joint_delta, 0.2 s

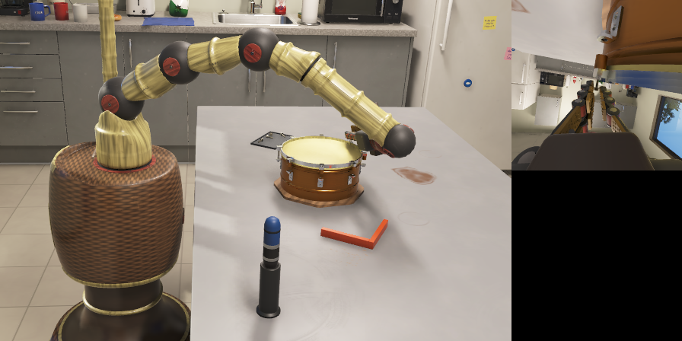R joints 24 57 8 58 57 108 35, 699 -56 148, -16 95 -26, -96 -21 -20, 10. Torso joints 64. Base. Camera 264 -1623 694, 9 92 -39, 100 -8 3

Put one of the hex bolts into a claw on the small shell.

R500504501498499499498490
